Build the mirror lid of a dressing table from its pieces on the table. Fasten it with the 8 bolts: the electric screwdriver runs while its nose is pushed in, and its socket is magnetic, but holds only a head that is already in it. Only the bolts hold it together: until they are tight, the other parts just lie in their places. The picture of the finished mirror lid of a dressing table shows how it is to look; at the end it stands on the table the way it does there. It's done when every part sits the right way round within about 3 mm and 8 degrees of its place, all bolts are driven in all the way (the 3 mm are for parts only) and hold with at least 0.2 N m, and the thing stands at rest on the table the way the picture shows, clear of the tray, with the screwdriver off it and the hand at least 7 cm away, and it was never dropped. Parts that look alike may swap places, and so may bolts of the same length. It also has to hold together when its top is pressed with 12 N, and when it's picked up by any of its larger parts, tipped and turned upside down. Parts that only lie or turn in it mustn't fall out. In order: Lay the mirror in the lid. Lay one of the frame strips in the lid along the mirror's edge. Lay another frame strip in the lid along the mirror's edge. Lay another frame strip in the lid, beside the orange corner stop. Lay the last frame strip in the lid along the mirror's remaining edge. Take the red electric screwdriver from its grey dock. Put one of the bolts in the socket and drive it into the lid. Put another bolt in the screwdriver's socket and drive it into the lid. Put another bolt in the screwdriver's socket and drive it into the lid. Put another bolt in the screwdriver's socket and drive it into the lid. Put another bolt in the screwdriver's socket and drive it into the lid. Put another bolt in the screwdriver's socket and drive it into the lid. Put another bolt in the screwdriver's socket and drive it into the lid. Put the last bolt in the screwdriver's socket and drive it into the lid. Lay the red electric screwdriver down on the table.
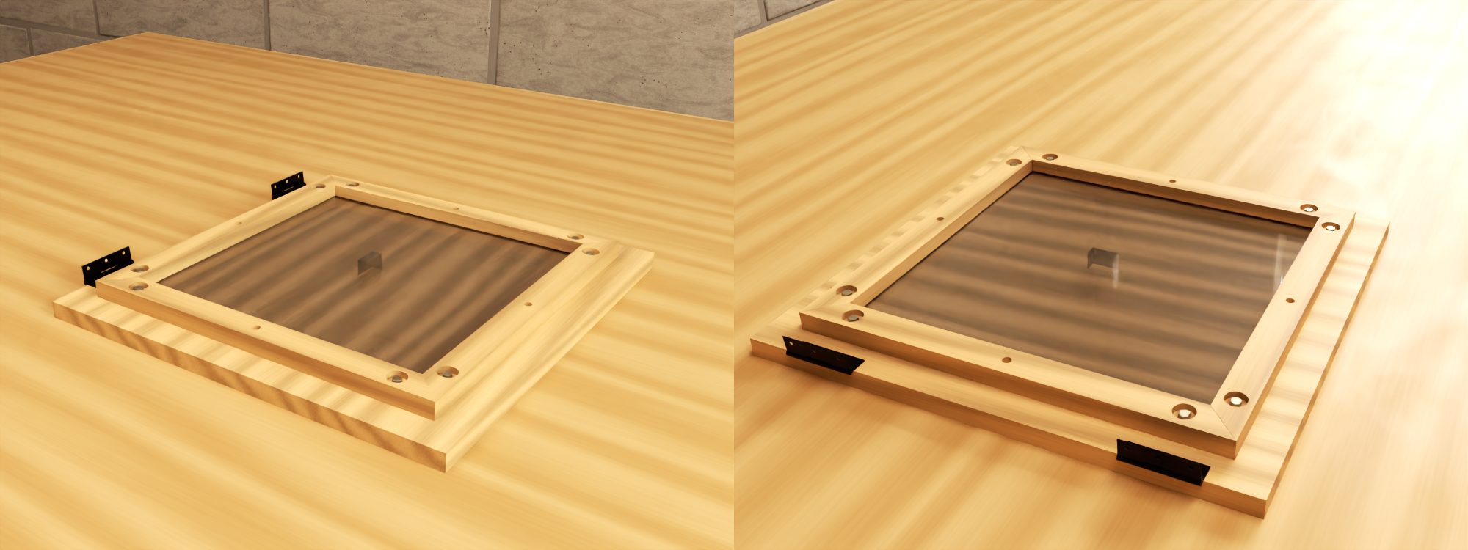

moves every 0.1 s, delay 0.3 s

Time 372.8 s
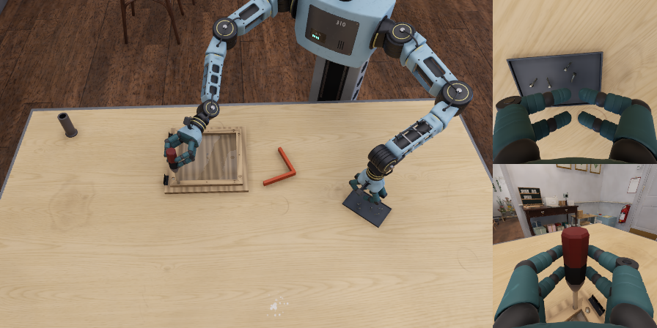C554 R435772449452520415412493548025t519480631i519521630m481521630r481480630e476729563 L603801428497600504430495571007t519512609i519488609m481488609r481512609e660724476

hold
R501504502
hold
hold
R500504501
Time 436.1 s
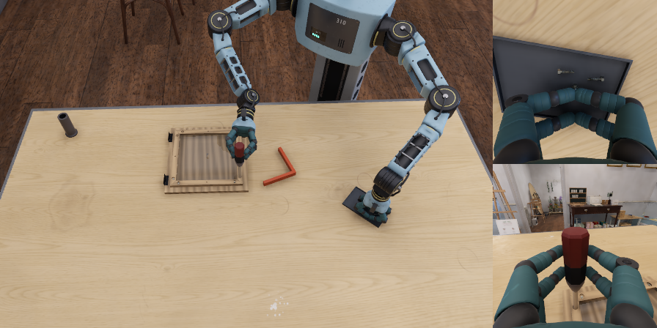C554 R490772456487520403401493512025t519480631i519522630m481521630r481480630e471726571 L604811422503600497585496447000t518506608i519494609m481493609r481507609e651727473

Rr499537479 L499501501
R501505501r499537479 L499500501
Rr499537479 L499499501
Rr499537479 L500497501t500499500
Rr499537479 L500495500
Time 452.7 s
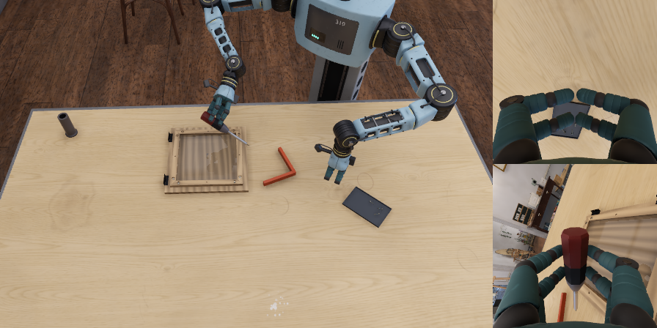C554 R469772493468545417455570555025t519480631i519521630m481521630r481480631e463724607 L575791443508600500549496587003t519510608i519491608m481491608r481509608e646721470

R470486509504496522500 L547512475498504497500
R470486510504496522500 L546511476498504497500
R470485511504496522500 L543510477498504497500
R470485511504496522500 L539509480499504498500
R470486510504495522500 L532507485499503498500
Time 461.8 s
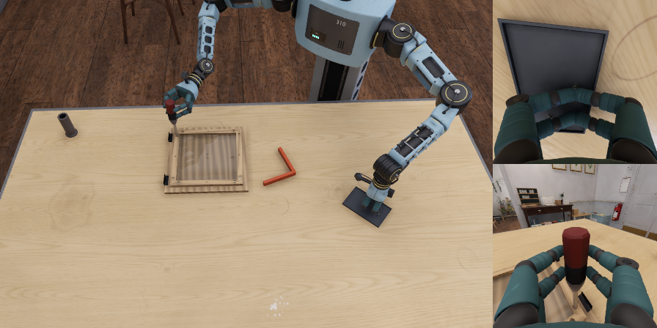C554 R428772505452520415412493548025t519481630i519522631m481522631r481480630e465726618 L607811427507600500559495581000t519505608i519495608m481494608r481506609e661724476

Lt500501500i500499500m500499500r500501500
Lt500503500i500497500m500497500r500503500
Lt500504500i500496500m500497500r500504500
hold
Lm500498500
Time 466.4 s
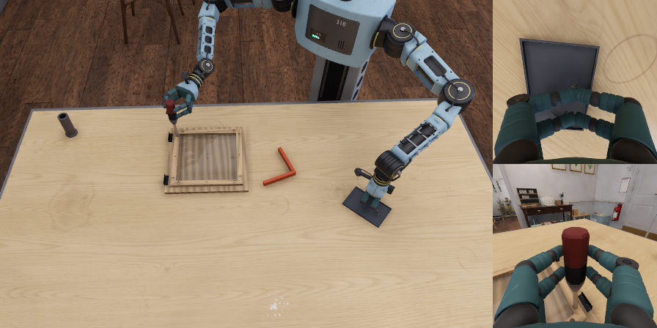C554 R428772505452520415413493548025t519480631i519522631m481522630r481480630e465726618 L605806428503600504559495581000t519505608i519496608m481495608r481506608e662723477

R500501501 L499494502e500495499
R500497501 L497491503
R501491502 L494488504
R503486502500500498500 L490485506500499500500
R506482501499501496500 L485482508500498500500m500507495
R511477498498502493500 L482483511500498500500
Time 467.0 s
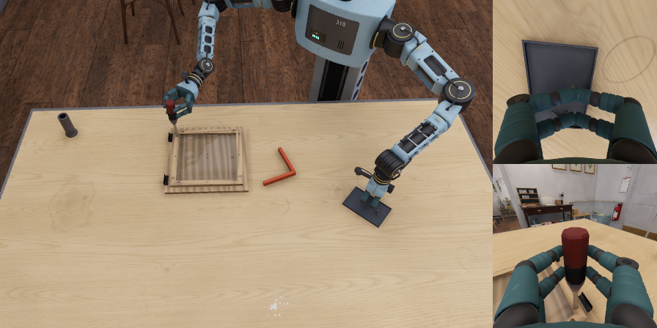C554 R428772505452520415412494548025t518480631i519522630m481522630r481480630e465726618 L604804429503600503559496581000t519505608i519496608m481495608r481506608e662722477

R515480497497502490500 L478486514500498500500
R519485494497503486500 L474489515500498500500t500497498i500504497m500505497r500495497
R523491492496503482500m500461477 L471492515500497500500t500498499i500503498m500503498r500497498
R527496492496504479500 L470494515500497500500
R529499493496504478500 L472495516500497500500
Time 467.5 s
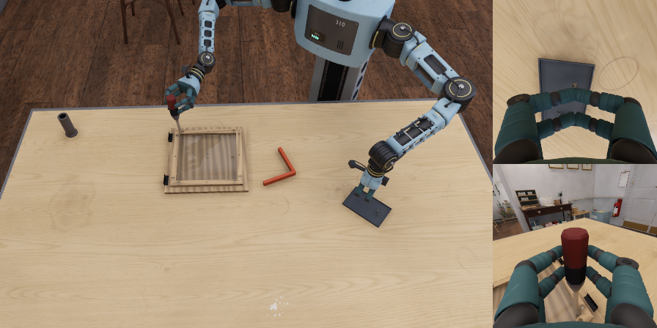C554 R431765504452523415413501550025t518480631i519521630m481522630r481480630e465723621 L597798432503600503557495582000t519504608i519496608m481495608r481506608e661721476

R530500494496504478500 L472494516500497501500
R529502493495504478500 L473494517
R529504493495504478500t501525489 L472494517500497501500
R528507493495505478500 L472494517500497500500
R528508493496504478500 L471494517501497500500e477499493
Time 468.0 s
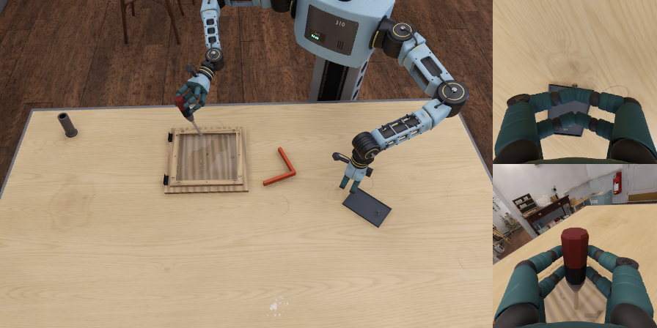C554 R444763501456532417421530554025t518480631i519521630m481522630r481480630e464722619 L585795438503600503553495584000t519504609i519496609m481494608r481506608e655721473

R528509492496504478500t500525489 L472494516501497500500
R528510492496504478500 L471494516
R529512493496505478500 L471495515500497501500
R529513493496505478500 L471494515
R529514493495504478500 L471494515500497501500
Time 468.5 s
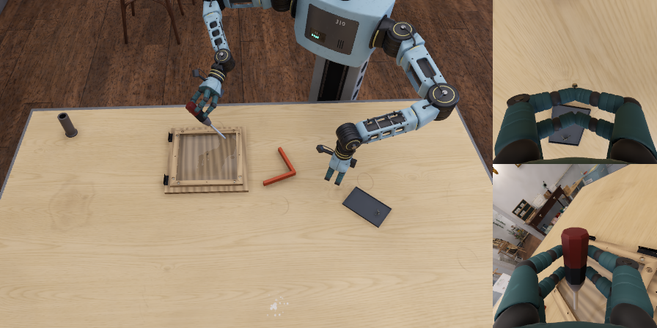C554 R457766497462541417440557556025t519480631i519521630m481522630r481480630e464723614 L572792445503600504550495587000t519504609i519496609m481494608r481506608e646721470

R528516493495504478500 L471494515500497500500
R528518493495504477500 L471494516500497500500
R528519493496504477500 L471494516500497500500
R528521494496504478500 L472495517e473498498
R529521494496504479500 L472495517499497501500
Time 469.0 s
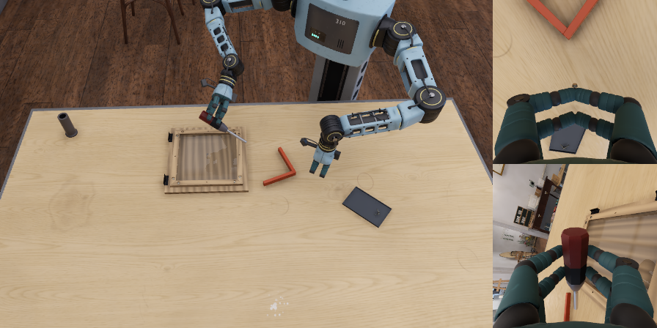C554 R471772493471547416467577554025t519480631i519521630m481522630r481480630e464727609 L558790451503600504546495589000t519504609i519496609m481494608r481506608e636723468

R529520494496504481500 L472494517
R528516493497503484500 L472493515500498501500
R528513492497503487500 L474495514500498500500
R525510492498502490500 L477497512
R522506492499501493500 L480498510
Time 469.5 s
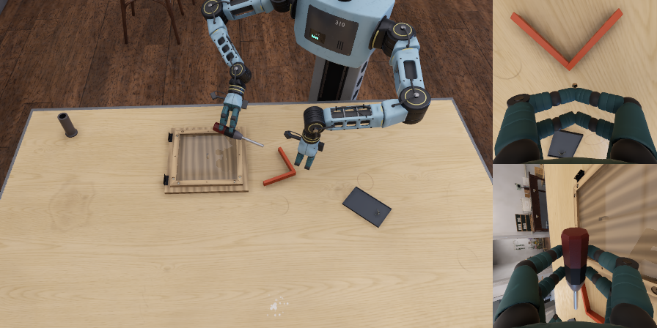C554 R484780489482549415498586551025t519480631i519521630m481522630r481480630e465735605 L546788458502600504542496591000t519504609i519496609m481494608r481506608e624722467

R517503494499500496500 L485498507
R514500497 L490499505500500501500
L495499503
R505498500
hold
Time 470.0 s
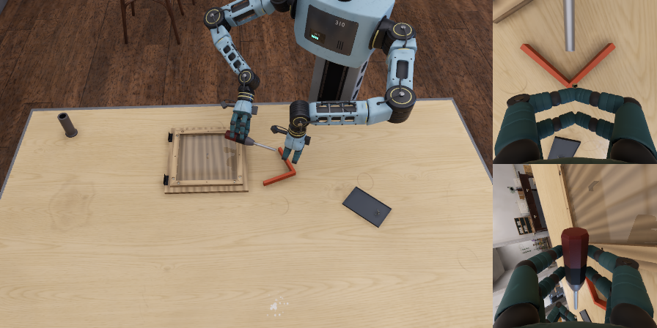C554 R494784485486549414512587548025t519480631i519521630m481522630r481480630e468741600 L535787462503600504540495591000t519504609i519496609m481494608r481506608e614723469

L501500501
hold
R501499501
hold
hold
hold
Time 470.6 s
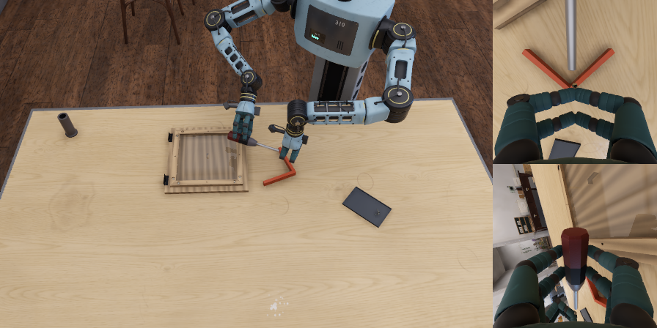C554 R496784484487549414512587548025t519480631i519521630m481522630r481480630e468742599 L534787463502600504540495591000t519504609i519496609m481494608r481506608e613723469

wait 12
R501498501
R503497502
R504495503
R506496502
R506497500
R506498499
R506499498
R506499498
R507499498
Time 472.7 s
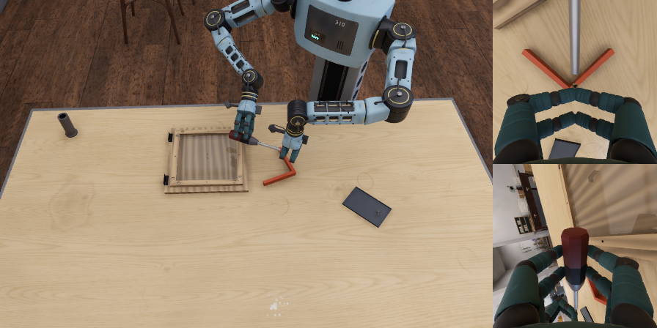C554 R497783485487549414512587548025t519480631i519521630m481522630r481480630e468742599 L534787463502600504540495591000t519504609i519496609m481494608r481506608e613723469

R507499499
R507499499
R506499499
R506498499
R506498499500500499500
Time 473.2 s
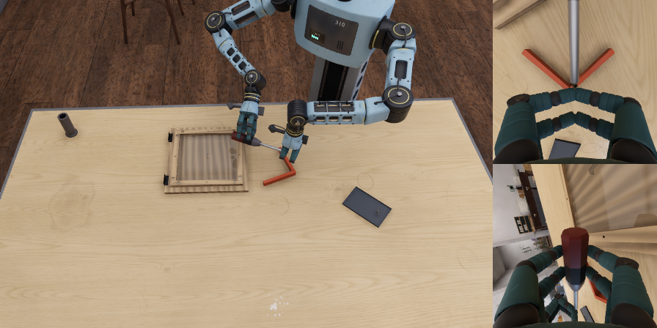C554 R500783484487549414512587548025t519480631i519521630m481522630r481480630e469743597 L534787463502600504540495591000t519504609i519496609m481494608r481506608e613723469

R506498499
R507499498 Li500504497r500496498
R507499498 Lt500497498i500505496m500505497r500495497
hold
R505498499 Lt500497497i500506495m500506496r500494496
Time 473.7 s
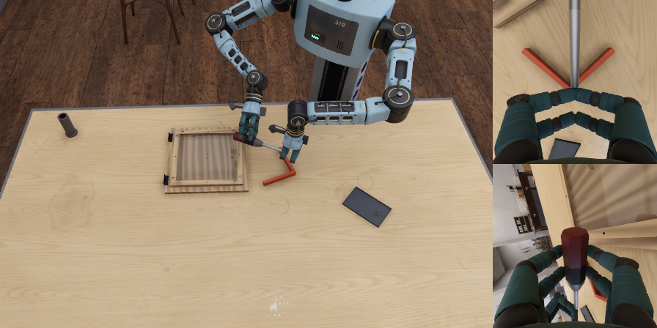C554 R501783483487550414513587548025t519480631i519521630m481522630r481480630e469744595 L534787463502600504540495591000t519505609i519495609m481494608r481506608e613723469

R504498500 Lt500496497
Li500506496
R501498501 Lt500498499i500503498m500504498r500496498
R499499502
R498498503
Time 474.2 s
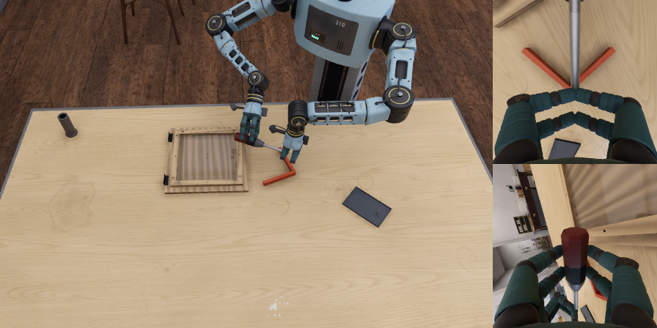C554 R502784483487550414513587548025t519480631i519521630m481522630r481480630e470744595 L534787463502600504540495591000t519504609i519496608m481495608r481506608e613723469

R499498503 Li500504497
R500498502 Lt500498498
hold
hold
Lt500497498m500505496r500495496
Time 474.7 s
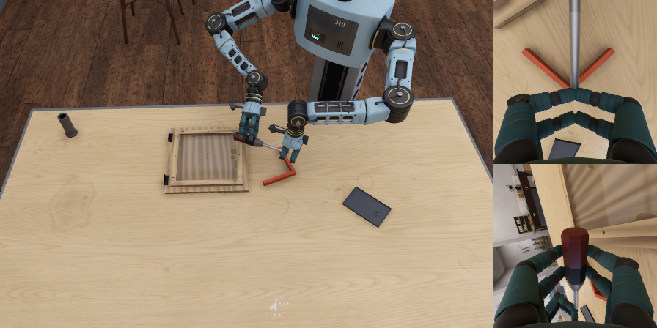C554 R501784483487550414513587548025t519480631i519521630m481522630r481480630e469744596 L534787463502600504540495591000t519505609i519495609m481494609r481506609e613723469

Li500505496
Li500506496m500506496r500494496
Lt500496497i500506495m500507495r500493495
Li500507495
Lt500495496i500507494m500508494r500492494
Li500508494
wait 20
Lt500497498i500504497m500504497r500496497
Lt500500501i500499500m500500501r500501500
Lt500502500i500498500m500498500r500502500
Lt500505500i500496500m500496500r500504500
Lt500508500i500492500m500493499r500505500
Lt500507500i500491500
Lt500504500i500494500m500496500r500503500
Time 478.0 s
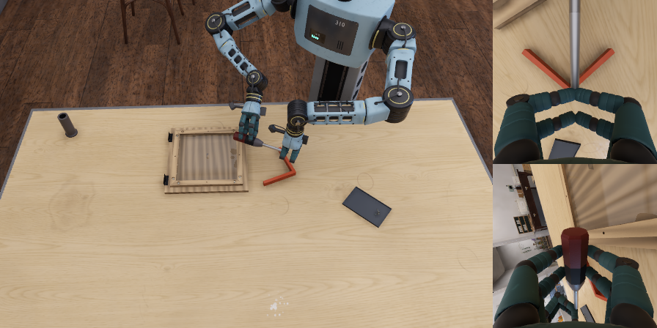C554 R501783483487550414513587548025t519480631i519521630m481522630r481480630e469744596 L534787463502600504540495591000t519505609i519495609m481494610r481508609e613723469

Li500498500
R496499502 L504497500
R489498505500500501500 L509494498
R481496508500499504500 L515492495
R475492509501498509500 L520491492
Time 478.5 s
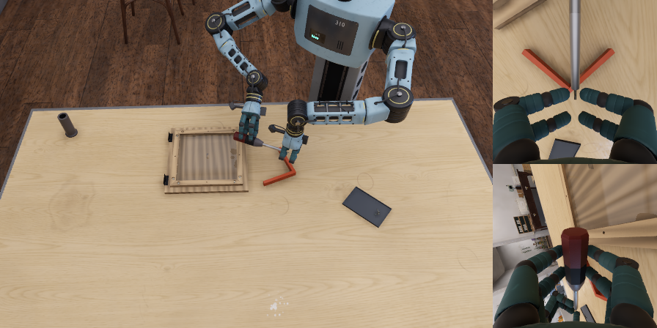C554 R501783483487550414513587548025t519480631i519521630m481522630r481480630e469744596 L534787463502600504540495591011t519513609i519486609m481487609r481513609e613723469

R472487509503497514500 L522492491
R470483508504497518500 L520493492
R469481507504496521500 L515495495
R468481507504496522500 L509497498
R468481508504495523500
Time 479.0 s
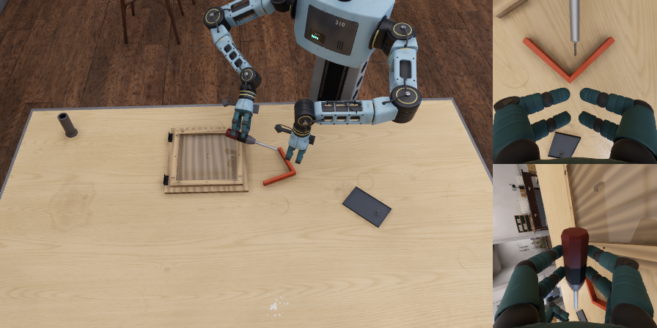C554 R493782486484549414504587549025t519480631i519521630m481522630r481480630e467739600 L540784461502600504540496591010t519513609i519486609m481487609r481513609e619722468

R468481508504496523500
R467481508504496523500
R467482507504496523500
R467482507504495523500
R468483508504495523500
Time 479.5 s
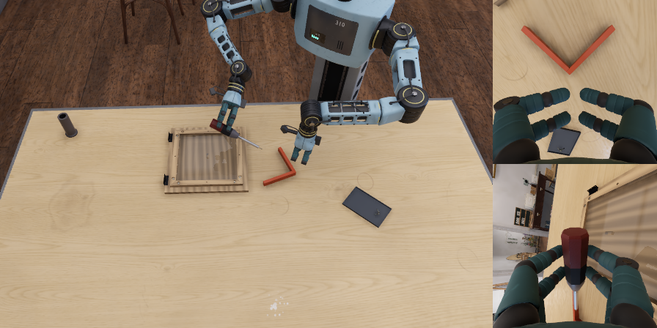C554 R478775489474548416472579554025t519480631i519521630m481522630r481480630e464732605 L544783459502600504540495591010t519513609i519486609m481487609r481513609e623721467

R469484509504496522500
R469484508504496522500
R469485508504496522500
R469486508504495523500e500490508
R469487508504496523500
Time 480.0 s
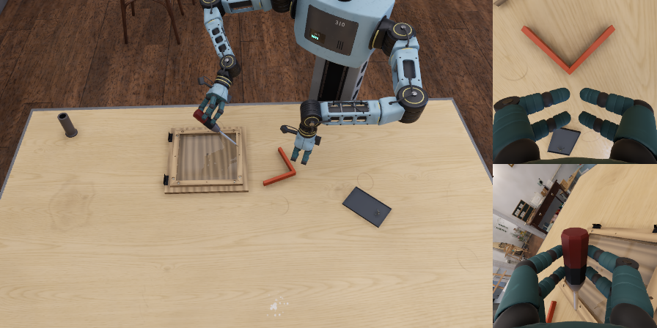C554 R462769493464542417443561555025t519480631i519521630m481522630r481480630e463726610 L543783459502600504540495591010t519513609i519486609m481487609r481513609e623721467

R468486508504496523500
R468487508504496523500
R468487508504495523500
R468488508504495522500
R469488508504496522500
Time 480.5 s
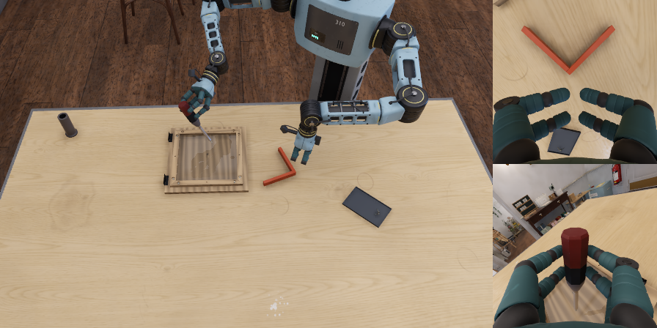C554 R446764496456533417423534554025t519480631i519521630m481522630r481480630e463722614 L543783459502600504540495591010t519513609i519486609m481487609r481513609e623721467

R473489507504497519500
R479491506503497515500
R487494504502498510500
R494496502
R499497501
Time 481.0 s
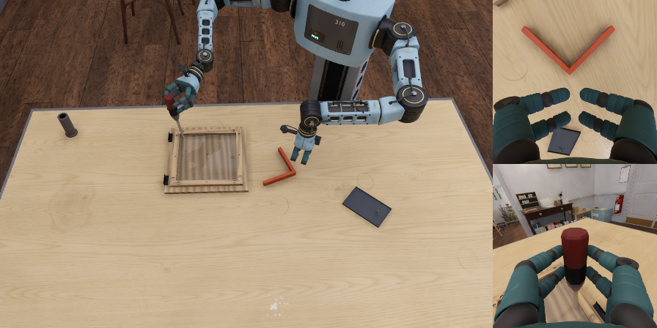C554 R430759499453523415413503549025t519480631i519521630m481522630r481480630e464721617 L543783459502600504540495591010t519513609i519486609m481487609r481513609e623721467

Ri500461477
hold
hold
hold
R501498501500500501500 B498500500
B489500500
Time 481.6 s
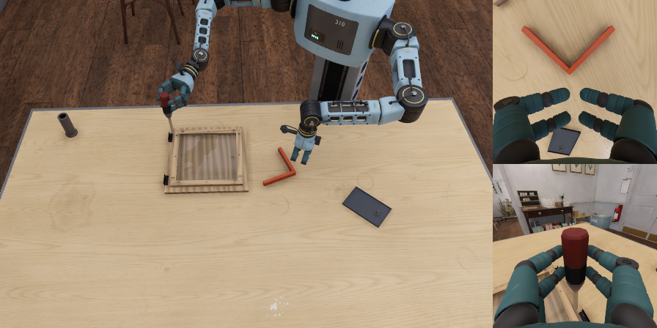C554 R426758500452521415412494548025t519480631i519521630m481521630r481480630e464721618 L543783459502600504540495591010t519513609i519486609m481487609r481513609e623721467

R502498501 B477501500
B468502500
B471502500
B484501500
hold
hold
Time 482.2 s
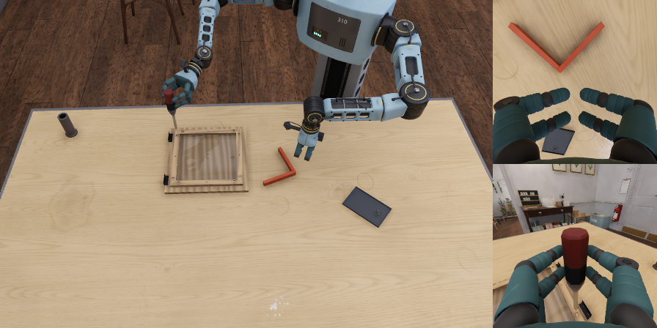C554 R430758506452521415412494548025t519480631i519521630m481522630r481480630e469721625 L548783466502600504540495591010t519513609i519486609m481487609r481513609e628721474

hold
hold
hold
hold
hold
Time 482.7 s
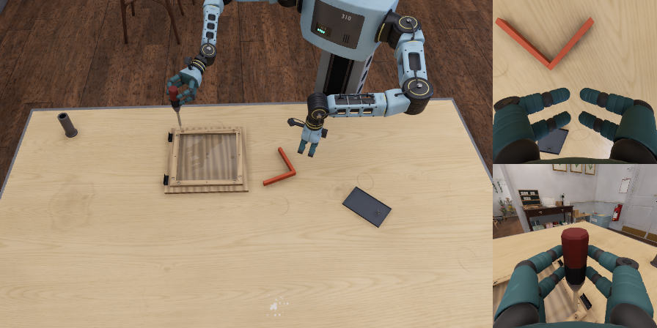C554 R432759509452521415412494548025t519480631i519521630m481522630r481480630e471721627 L550784468503600505540495591010t519513609i519486609m481487609r481513609e630721477

hold
hold
hold
hold
hold
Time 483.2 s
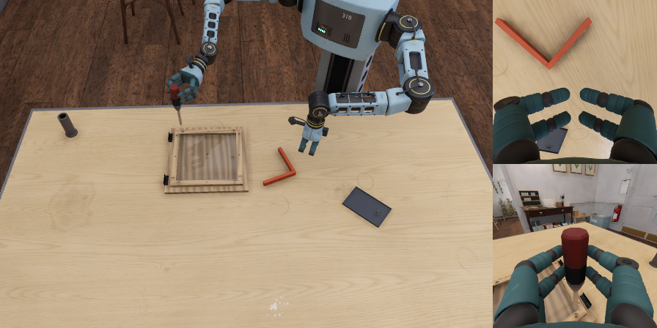C554 R433758510452521415412494548025t519480631i519521630m481521630r481480630e471721627 L551783469502600504540495591010t519513609i519486609m481487609r481513609e630721477

hold
R501501500
R502507501
R502513501
R502516501
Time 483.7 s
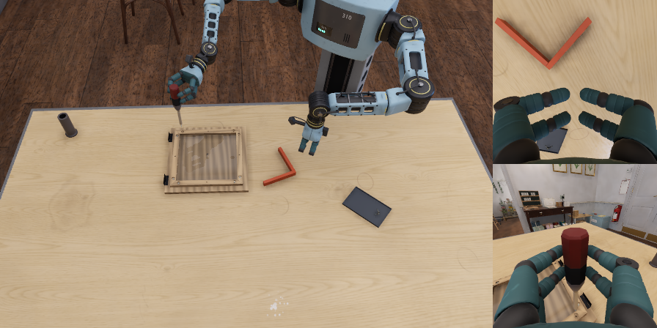C554 R433758510452521415412494548025t519480631i519521630m481521630r481480630e471721628 L551783469502600504540495591010t519513609i519486609m481487609r481513609e630721477

R501514501
R501508501
hold
hold
hold
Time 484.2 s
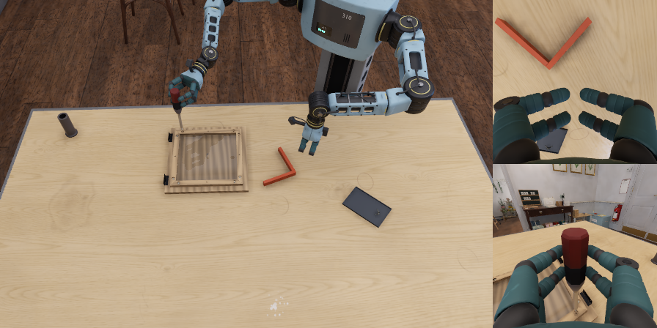C554 R433763510452520415412494548025t519480631i519521630m481521630r481480630e471723626 L551783469502600504540495591010t519513609i519486609m481487609r481513609e630721477

R502499500
hold
hold
hold
hold
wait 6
